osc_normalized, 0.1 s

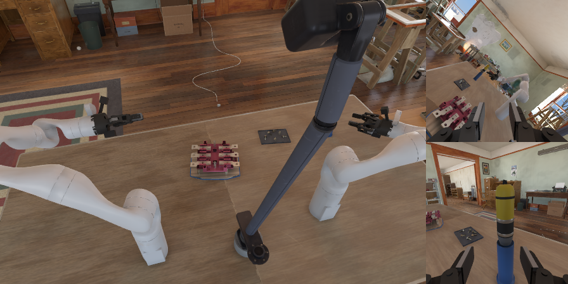R 366 -635 151, 74 66 -11, 66 -75 -4, 62. L 417 308 332, 0 -100 1, -70 0 71, 34. Camera -408 223 989, 68 -17 -71, -25 -97 -1

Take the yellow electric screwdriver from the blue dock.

[0.041, 0.010, 0.000, 0.008, -0.024, 0.000, -0.46, 0.000, 0.000, 0.000, 0.000, 0.000, 0.000, 0.20]
